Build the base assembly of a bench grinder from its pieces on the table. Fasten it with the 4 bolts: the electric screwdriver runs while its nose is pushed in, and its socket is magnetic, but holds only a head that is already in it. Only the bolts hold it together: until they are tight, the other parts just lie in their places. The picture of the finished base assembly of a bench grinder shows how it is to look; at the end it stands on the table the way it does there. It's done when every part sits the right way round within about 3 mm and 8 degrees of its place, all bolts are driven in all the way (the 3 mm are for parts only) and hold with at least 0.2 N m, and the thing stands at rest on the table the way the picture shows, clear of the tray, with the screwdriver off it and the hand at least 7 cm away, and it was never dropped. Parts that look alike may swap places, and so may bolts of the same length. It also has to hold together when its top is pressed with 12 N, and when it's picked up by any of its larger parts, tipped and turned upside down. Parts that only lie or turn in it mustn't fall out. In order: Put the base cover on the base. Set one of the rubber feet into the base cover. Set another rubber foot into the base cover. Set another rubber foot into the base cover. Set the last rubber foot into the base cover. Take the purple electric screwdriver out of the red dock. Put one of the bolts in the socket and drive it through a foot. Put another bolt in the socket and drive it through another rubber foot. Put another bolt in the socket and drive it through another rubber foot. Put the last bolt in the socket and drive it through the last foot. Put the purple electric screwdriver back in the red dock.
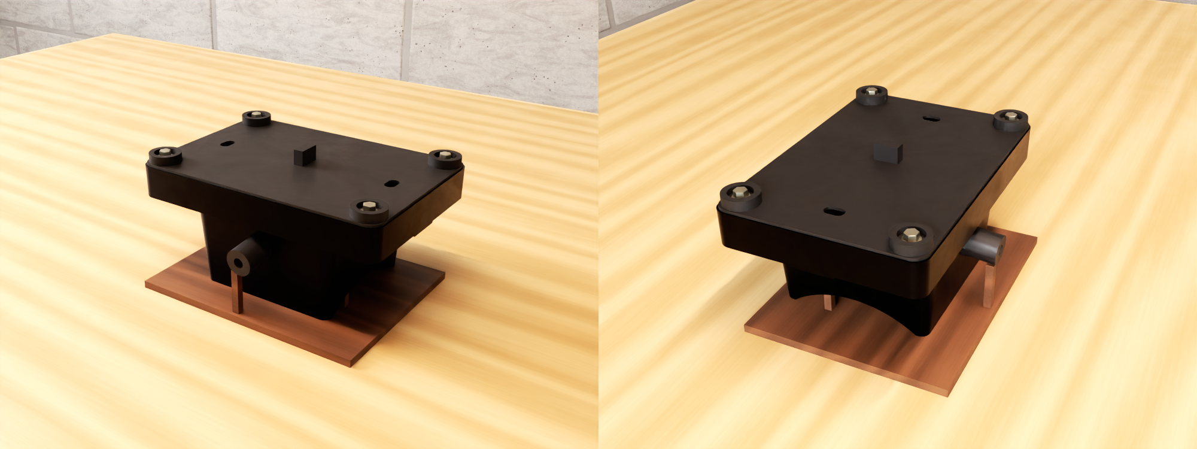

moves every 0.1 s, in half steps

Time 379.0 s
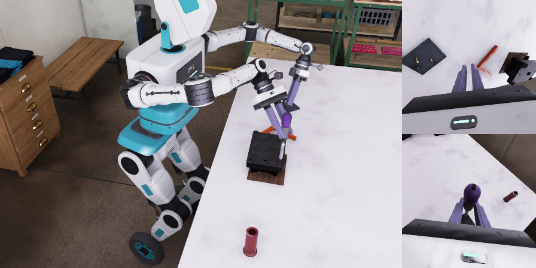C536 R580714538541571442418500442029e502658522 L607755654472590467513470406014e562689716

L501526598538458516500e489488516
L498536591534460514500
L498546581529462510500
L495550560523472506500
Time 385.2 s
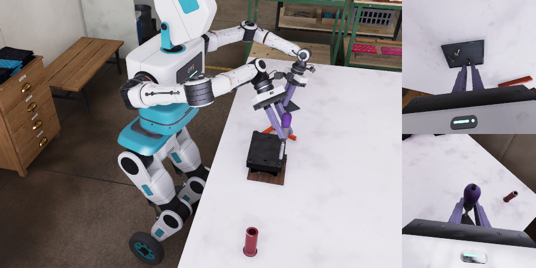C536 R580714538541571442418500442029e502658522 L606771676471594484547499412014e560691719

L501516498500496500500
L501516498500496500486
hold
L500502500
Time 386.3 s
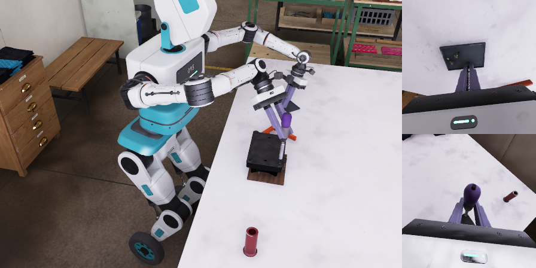C536 R580714538541571442418500442029e502658522 L607774676471594483549499413004e560691718

hold
hold
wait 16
R501498503 L500498500
R502496508500498500500 L500484500
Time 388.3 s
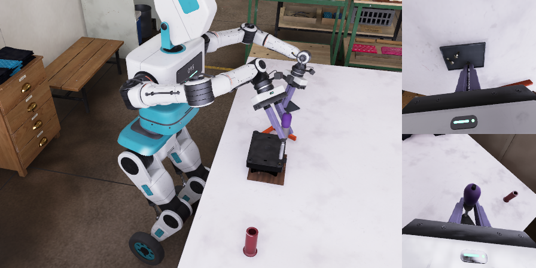C536 R580714538541571442418500442029e502658522 L607774676471594483549500413004e560693718

R504494519500496500500 L500468500
R511490541500490500500 L502456494498504496500
R519484564500484500500 L504452483495512494500
R524480582500480500500 L510466464489524488500
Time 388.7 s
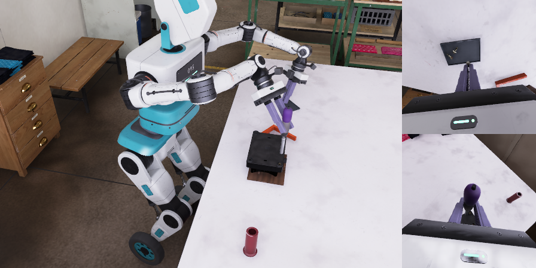C536 R582712546544571445423500437029e504657526 L607765674473595482546497411004e559691720

R525478590500478500500 L517484444483534479500
R525478595501478498500 L516498431479542474500
R525476595501476498500 L514504427477544470500
R522478588498478499500 L510506425477546470500
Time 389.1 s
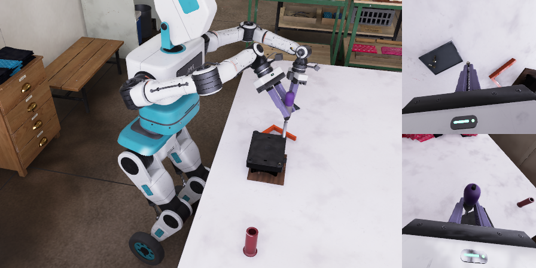C536 R588707567553571454434500425029e508655537 L611763660484596475515478404004e559691719

R520480577500480500500 L507506422477546470500
R516484562501484498500 L504504420477546467500
R511488544501488498500 L499500420477544467500
R506492526 L494494421477544467500
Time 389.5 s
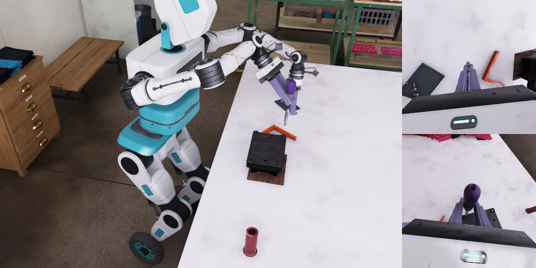C536 R591704581558571460444500417029e510654544 L611764643497593463474463411004e559693719

L491490421477544467500
L487486420477544467500
L479484420475542466500
L474478421476542464500e495500504
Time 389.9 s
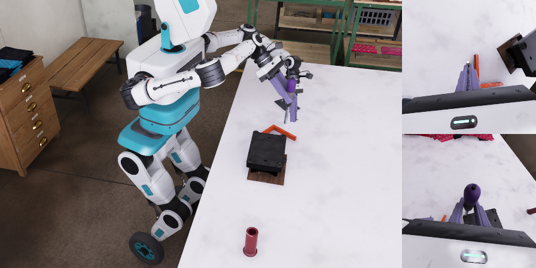C536 R592704582559571461444500417029e511654545 L608762625505585447437461433004e559695719

L468472422476540464500
L463468423474540463500
L459464426474540463500
L457454425474538463500
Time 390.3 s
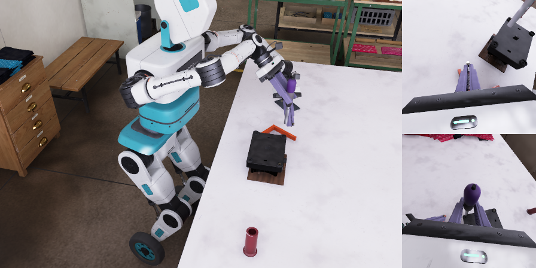C536 R592704582559571461444500417029e511653545 L601755608508572431411474463004e558696720

L451452423474534463500
L452450426475530466500
L455448431477526470500
L469458440485518480500
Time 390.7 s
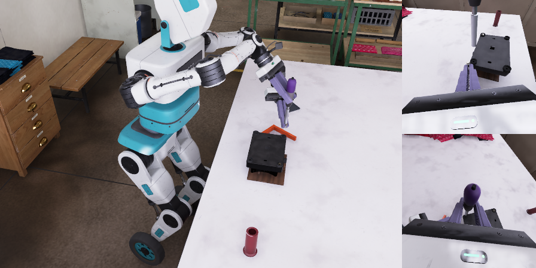C536 R592704582559571461444500417029e511653545 L591744592507556417401495488004e559698718

L481470450491510489500e520502475
L491482467495506494500
L499492484
L501498496
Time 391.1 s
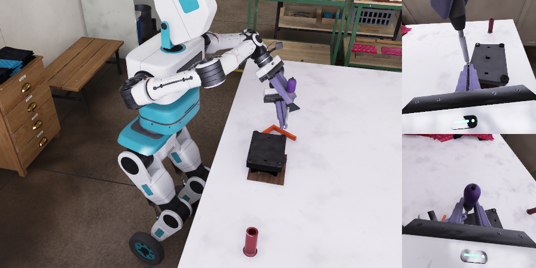C536 R592704582559571461444500417029e511653545 L588739584506552415400500493004e562699714

hold
hold
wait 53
R499500502
R497502501
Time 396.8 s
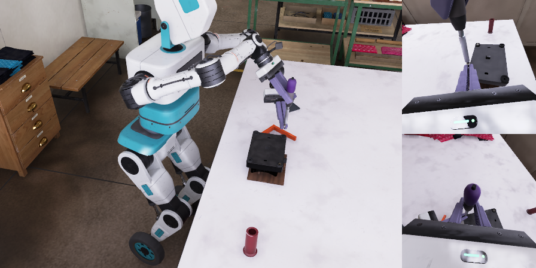C536 R592704582559571461444500417029e511653545 L588739584506552415400500493004e562699713

R497504501
R500504500
R500504500
R500504500500496500500
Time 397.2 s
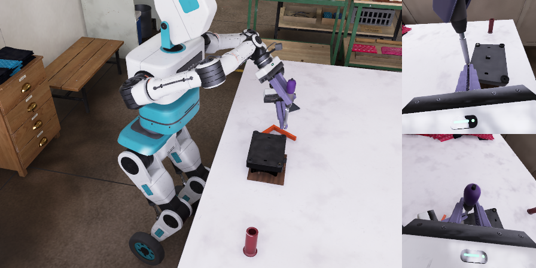C536 R591705582559571461444500417029e511654545 L588739584506552415400500493004e562699713

R499504502500482500500
R501502503500470500500
R502502501500464500500
R502500504500464500500 L500496500
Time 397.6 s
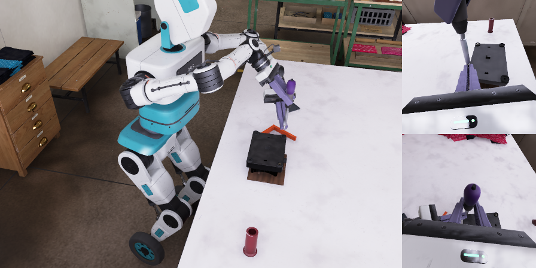C536 R592706582565571473462500408029e508654536 L588740584506552415400500493004e562699713

R502502504500466500500
R499500504498466499500
R499500504500464500500
R501502503500464500500
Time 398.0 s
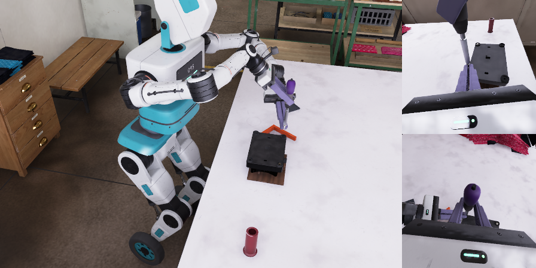C536 R592705583570570492488500401029e504657525 L588740584506552415400500493004e562699713

R501502503500466500500
R499502504500466500500
R499502504500464500500
R499502504500464500500
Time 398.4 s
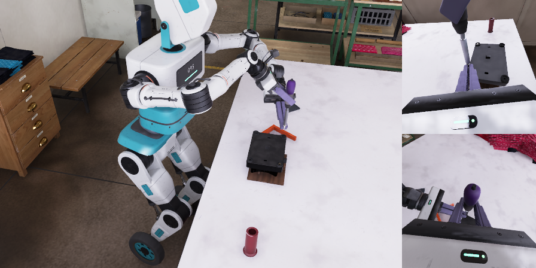C536 R592705584570570511515500401029e499661516 L588740584506552415400500493004e562699713

R499502504500466500500
R499502504500466500500
R499500504500466500500
R499498504500470500500
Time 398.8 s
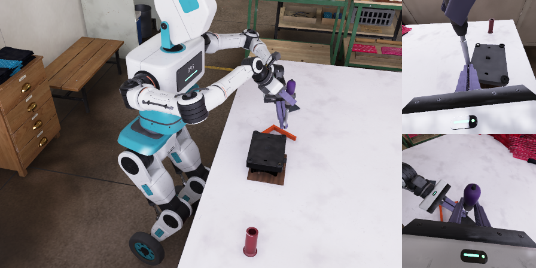C536 R591706585565571529540500409029e496666511 L588739584506552415400500493004e562699713

R499498502500482500500
hold
hold
hold
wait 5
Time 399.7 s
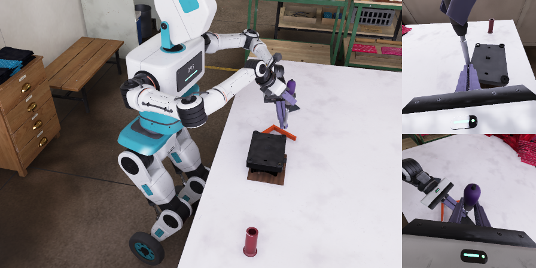C536 R591706585562571534548500412029e496668510 L588739584506552415400500493004e562699713

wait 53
L500502500500500500540
L500502500500500500540
L500502500500500500540
L500500500502500501540
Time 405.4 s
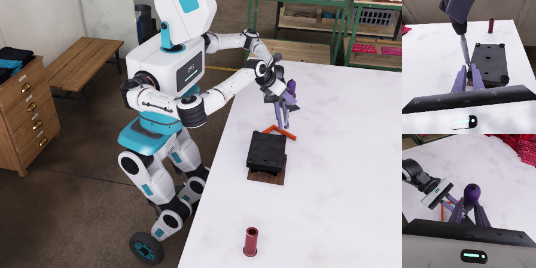C536 R591706585562571534548500412029e496668510 L588740584506552415400500493027e562699714

L500498500500500500540
L500498500500500500532
hold
hold
